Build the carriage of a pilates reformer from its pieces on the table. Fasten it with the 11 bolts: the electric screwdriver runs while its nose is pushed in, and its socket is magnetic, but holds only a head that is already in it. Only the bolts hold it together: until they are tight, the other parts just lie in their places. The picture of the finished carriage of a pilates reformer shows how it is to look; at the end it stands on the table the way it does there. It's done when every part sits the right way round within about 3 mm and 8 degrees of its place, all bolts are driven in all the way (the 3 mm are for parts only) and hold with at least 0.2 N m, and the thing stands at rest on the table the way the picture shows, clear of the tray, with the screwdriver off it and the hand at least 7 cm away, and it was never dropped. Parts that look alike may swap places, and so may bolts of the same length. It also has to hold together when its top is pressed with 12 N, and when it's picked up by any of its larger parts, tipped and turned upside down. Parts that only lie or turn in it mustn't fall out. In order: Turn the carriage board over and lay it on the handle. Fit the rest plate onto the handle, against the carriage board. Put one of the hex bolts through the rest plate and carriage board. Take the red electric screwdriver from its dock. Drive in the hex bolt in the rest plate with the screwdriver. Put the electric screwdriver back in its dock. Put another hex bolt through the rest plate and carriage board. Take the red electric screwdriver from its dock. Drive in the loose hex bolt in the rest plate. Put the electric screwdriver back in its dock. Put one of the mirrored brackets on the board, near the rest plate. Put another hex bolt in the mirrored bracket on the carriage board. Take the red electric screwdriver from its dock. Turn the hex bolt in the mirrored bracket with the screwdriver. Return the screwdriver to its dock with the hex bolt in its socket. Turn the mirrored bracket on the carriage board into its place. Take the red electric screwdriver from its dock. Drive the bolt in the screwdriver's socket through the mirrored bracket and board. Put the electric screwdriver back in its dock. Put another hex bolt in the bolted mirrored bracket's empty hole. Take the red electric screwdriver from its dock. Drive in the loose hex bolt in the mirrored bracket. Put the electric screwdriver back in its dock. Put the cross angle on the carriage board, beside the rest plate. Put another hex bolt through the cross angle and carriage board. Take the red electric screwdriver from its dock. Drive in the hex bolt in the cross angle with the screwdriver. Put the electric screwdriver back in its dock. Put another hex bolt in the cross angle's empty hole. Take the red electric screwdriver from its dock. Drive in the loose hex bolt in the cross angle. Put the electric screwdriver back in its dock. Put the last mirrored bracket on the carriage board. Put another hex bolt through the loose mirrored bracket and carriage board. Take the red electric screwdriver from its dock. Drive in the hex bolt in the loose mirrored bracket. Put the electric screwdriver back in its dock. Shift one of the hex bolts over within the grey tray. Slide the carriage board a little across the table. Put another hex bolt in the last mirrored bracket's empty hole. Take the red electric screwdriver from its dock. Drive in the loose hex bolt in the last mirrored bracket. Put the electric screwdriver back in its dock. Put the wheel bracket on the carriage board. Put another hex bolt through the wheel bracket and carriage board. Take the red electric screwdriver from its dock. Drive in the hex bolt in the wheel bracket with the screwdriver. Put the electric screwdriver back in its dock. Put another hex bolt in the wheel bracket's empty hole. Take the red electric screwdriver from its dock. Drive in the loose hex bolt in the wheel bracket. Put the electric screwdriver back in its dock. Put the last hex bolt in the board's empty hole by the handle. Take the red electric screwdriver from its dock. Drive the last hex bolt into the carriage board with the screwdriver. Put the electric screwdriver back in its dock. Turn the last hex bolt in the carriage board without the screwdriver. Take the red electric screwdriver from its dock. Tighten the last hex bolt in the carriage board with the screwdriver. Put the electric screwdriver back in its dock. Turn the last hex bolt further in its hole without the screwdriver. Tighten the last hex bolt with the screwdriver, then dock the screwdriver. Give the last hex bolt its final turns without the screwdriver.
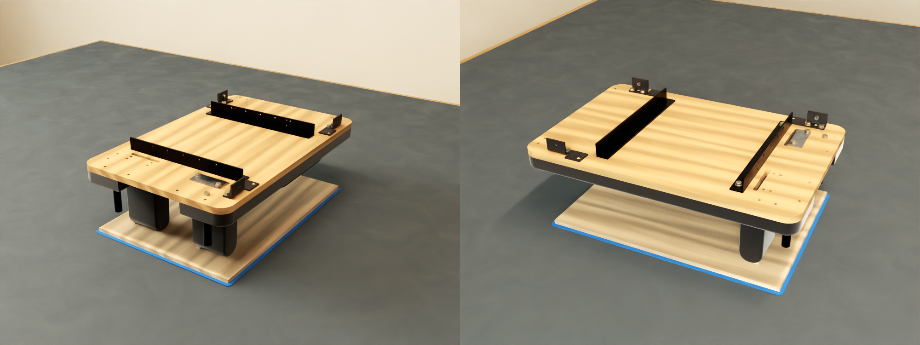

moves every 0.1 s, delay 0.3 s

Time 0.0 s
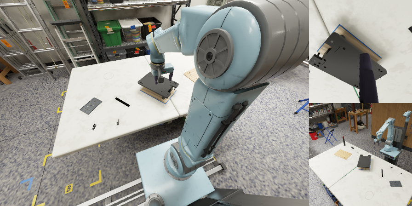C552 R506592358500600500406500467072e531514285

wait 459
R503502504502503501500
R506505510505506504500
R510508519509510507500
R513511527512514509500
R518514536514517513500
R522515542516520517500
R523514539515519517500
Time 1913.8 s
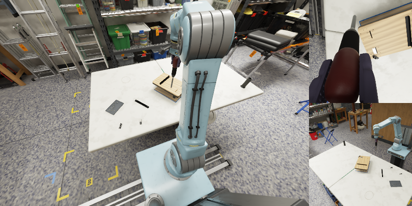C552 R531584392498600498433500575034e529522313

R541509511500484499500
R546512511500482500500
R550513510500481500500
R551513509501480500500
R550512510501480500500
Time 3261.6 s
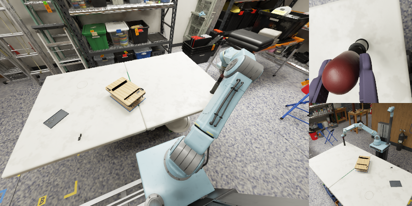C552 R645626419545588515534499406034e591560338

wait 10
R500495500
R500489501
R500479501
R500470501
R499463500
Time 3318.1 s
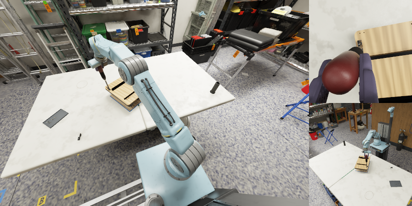C552 R408604414463588529563501578034e481558338

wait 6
R500495500
R500491500
R500489500
R501491500
R500494500
R500497500
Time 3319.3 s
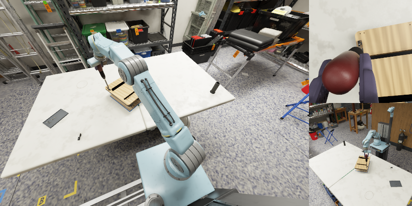C552 R408601415462588529563501578034e481559338

hold
hold
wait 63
R501493500
R503485500
R512481500500501500500
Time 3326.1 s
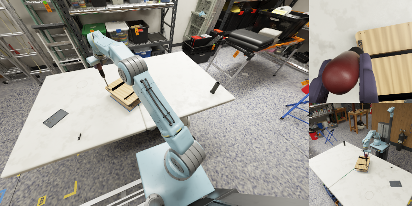C552 R408600415463588529563501578034e481559338

R524483501499503500500
R538489501499505500500
R548496501499506499500
R554499500498506499500
R555499500498507499500
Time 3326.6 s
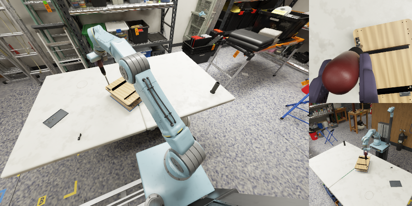C552 R413593415463588530564501577034e484555337

R554499502499507499500
R553499503499507499500
R553499504498507500500e529485493
R555499503498507500500
R556497502499507499500
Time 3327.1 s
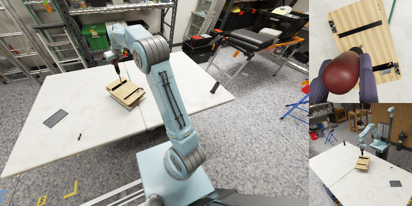C552 R442592415468589532573501568034e501538330

R554496501499506499500
R555497501499507499500
R555500501500507499500
R554501502500507499500
R555500502499507500500
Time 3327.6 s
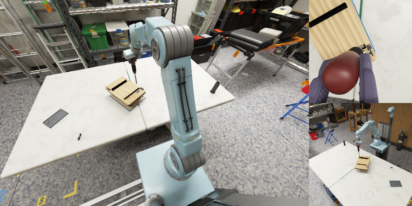C552 R472591417474590534581502558034e515530325

R555500502499507500500
R555500502500507500500e521496496
R554499502500507500500
R556499501499507499500
R553498501500507499500
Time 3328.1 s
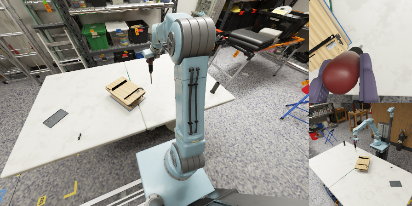C552 R502592417479591536588501547034e525526321

R554498502500507500500
R555497503500507500500
R557497504500507500500
R555496504501507500500
R553497504501507499500e519504505
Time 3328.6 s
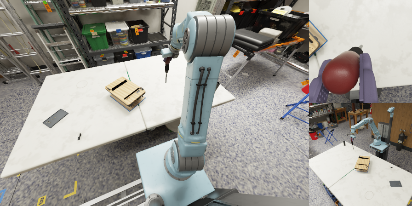C552 R532592418485591539594501535034e535525320

R554498504500507499500
R554499503500507500500
R554500503501507500500
R554500503501507500500
R556500503501507500500
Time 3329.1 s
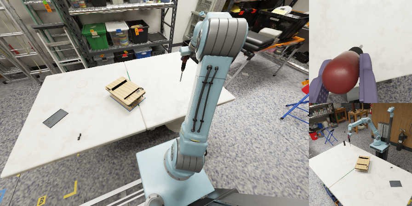C552 R562590420491591541598500522034e545527323

R556500503501507500500
R556499502501507500500
R555498502501507500500
R555497500502507500500e529515508
R554498499502507500500
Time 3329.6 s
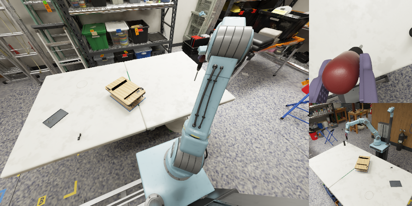C552 R593591422497590543600500509034e556533329

R554500499502507500500
R555503501501506500500
R551502501501506500500
R544501501502506500500
R533501502502504500500
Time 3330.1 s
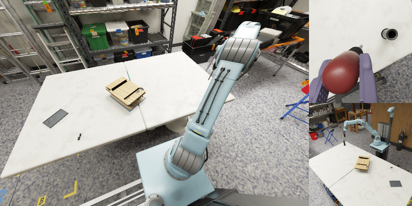C552 R623590422502589545600500495034e572543334

R525504502501503500500
R514505501
R505506500
R501504500
R500503500
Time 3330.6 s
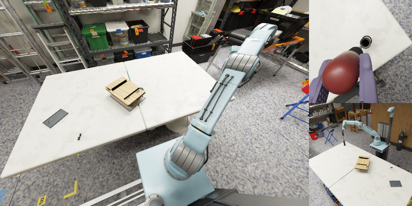C552 R645592422506588546599501486034e586558340

hold
hold
hold
hold
hold
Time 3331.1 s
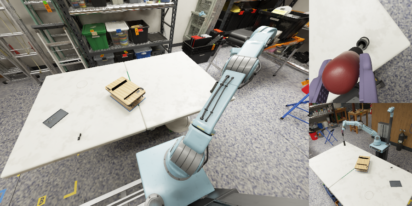C552 R646595422506588546599500486034e587559340

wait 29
R500501500
R501507500
R501515500
R500524499
R499531499
R499535499
R499535499
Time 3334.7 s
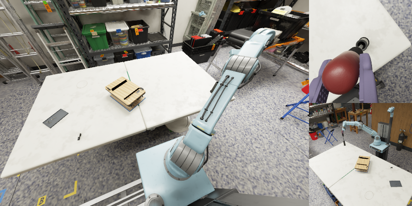C552 R647598422506588547599500486034e587559340

R499533500
R500528501e505506501
R500521501
R500512499
R500504499
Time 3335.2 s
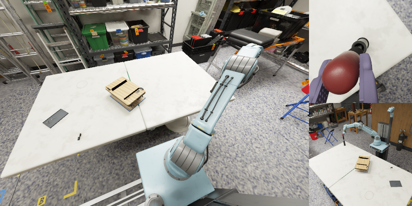C552 R647617422507588547599500486034e587560341

hold
hold
hold
hold
hold
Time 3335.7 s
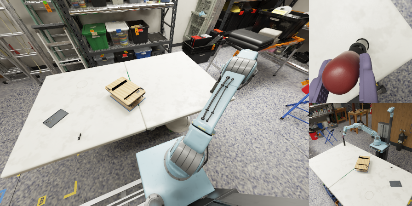C552 R647624423506588547599500486034e588561341

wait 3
R500501500
R500504500
R500504500
R500503499
R500502499
hold
R500500500
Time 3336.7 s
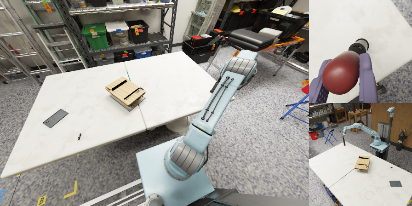C552 R647625423506588546599500486034e589562341

R500500500
R500501500
hold
R500500500
R500500500
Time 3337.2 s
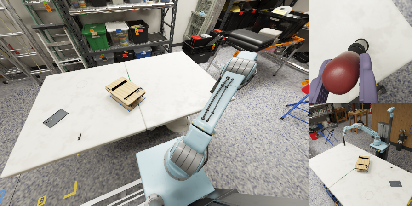C552 R647626423506588546599500486034e589562341

R500501499
R500502499
R500502499
R500502499
R500499500
hold
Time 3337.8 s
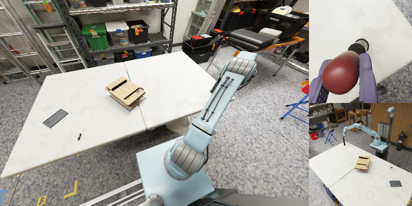C552 R647627423506588547599500486034e589562342

hold
R501498499
hold
hold
hold
hold
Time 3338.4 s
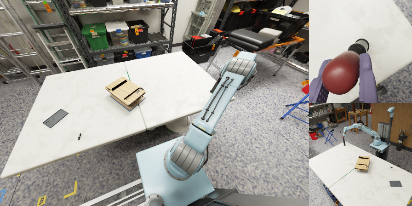C552 R647627423506588547599501486034e589563342

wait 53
R500500499500500499515
R500500499500500499512
hold
R500501501
hold
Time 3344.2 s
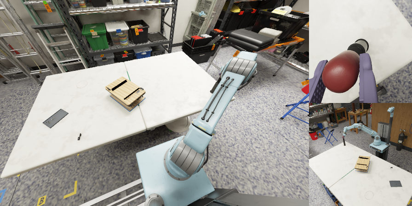C552 R647627423507588547599500486047e589562341

hold
R501500499
R502499499
R502497499
R501492500
R501487500
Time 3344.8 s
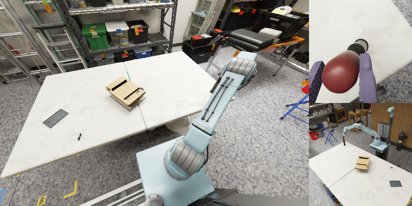C552 R647627423507588547599500486046e589562341

R501482499
R501478499
R500474499
R499473500
R498478500500499500500
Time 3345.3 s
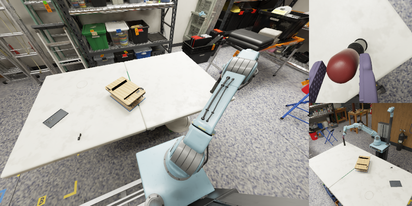C552 R648622422507588547599500486046e589561341

R495485500499498499460
R483493497499493497460
R470499494498488494460
R459503492497483492468
R453505491497480492500
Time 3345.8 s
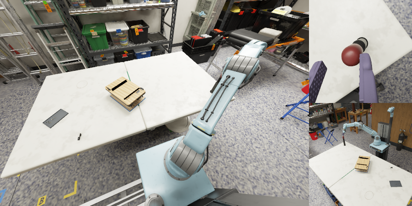C552 R647610422506588547599499488046e587558340

R448505491497478491500
R444504492496477491500
R443504492496477491500e476477485
R446503489497477491500
R447503488497477491500
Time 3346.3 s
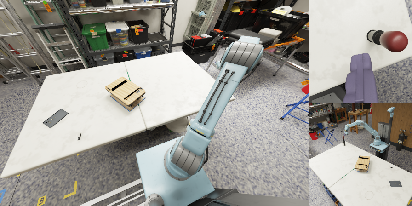C552 R625611418505589544597485520000e574543334

R445504489497477492500
R448504489497477492500
R450503489497477492500
R449503490497477492500
R448503491498477492500
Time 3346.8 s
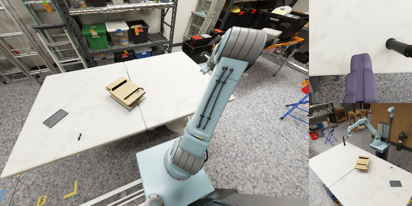C552 R594613413502591540575472560000e561532325

R447504491498476492500e484493491
R447505491498476492500
R447505491498477493500
R445504492498476493500
R446504492498476493500
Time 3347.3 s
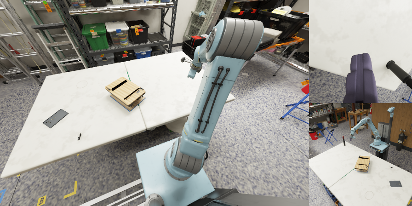C552 R565615407499593537536466587000e551526320

R449504490498476493500
R450504489498477494500
R449504490499477494500
R447505489499476494500e487500502
R446505489499476494500
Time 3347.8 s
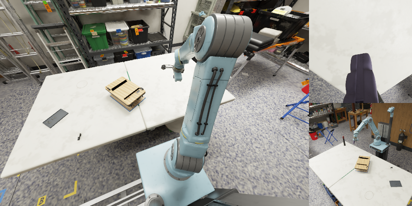C552 R536617402497595533489467594000e541524318

R448506490499476494500
R446506490499475494500
R446506490500476495500
R445506491500476495500
R445505490500476495500
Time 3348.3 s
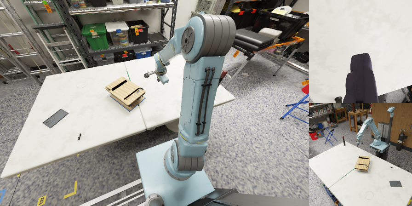C552 R507620397494596528445473579000e532525319

R446504489500476496500
R447504488500476496500e483510513
R448505491500476496500
R449504491500475496500
R448504489500475496500
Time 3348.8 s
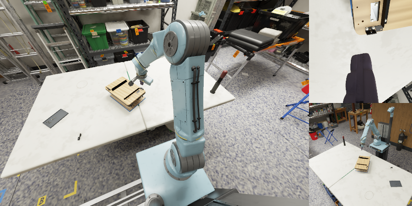C552 R477623391491597525413481545000e521528324

R449504490501476496500
R449505491501476497500
R447505491501475497500
R446505492501475497500
R446504493502475497500
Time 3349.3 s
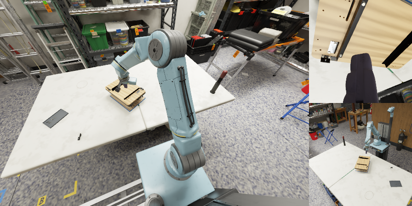C552 R449626386489597520401488501000e510536331

R446504493502476497500
R447505492502476498500e468530510
R448509491501476498500
R451518491501478498500
R455528491502481499500
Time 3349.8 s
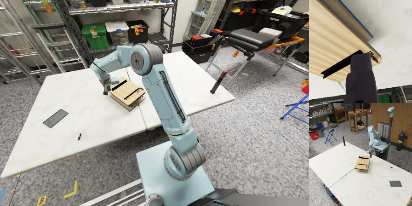C552 R419628382486598516411495454000e493548337

R466539494502485500500
R477548495501490500500
R490548497501495500500
R498543498
R501534499
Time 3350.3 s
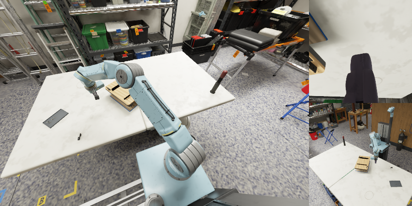C552 R394640377484598513435499424000e475568340

R501526499
R501515499
hold
R500500500
hold
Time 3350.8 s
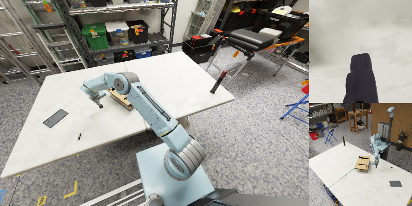C552 R392662376483598513439500421000e470579343

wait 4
B500502500
B500509500
B500519500
B500529500
B499537500
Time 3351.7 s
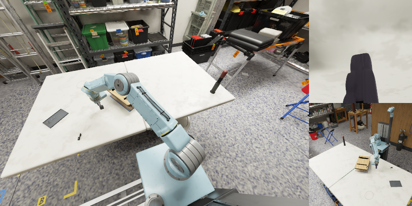C552 R392663376483598513439500421000e469580343

B499545500
B500552501
B500558501
B500562500
B499563500
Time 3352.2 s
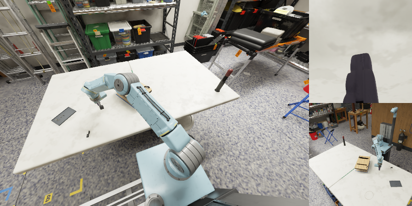C552 R392663376483598513439500421000e469580343

B499565500
B500565500
B500563500
B500560501
B500555501
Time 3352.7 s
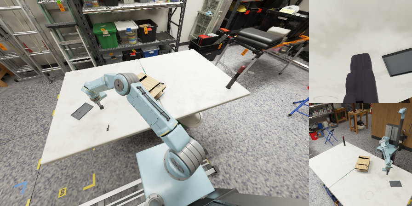C552 R392663376483598513439500421000e469580343

B499549500
B499542500
B500533500
B500525500
B500516500
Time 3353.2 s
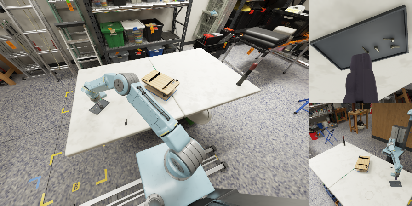C552 R392663376483598513439500421000e470580343

hold
hold
hold
hold
hold
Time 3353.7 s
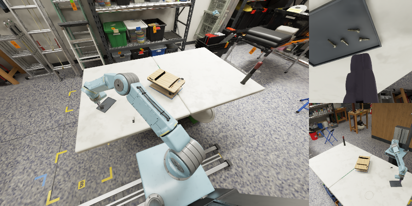C552 R392663376483598513439500421000e470579343

hold
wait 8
R499502500
R497506501
R497510501
R499511500
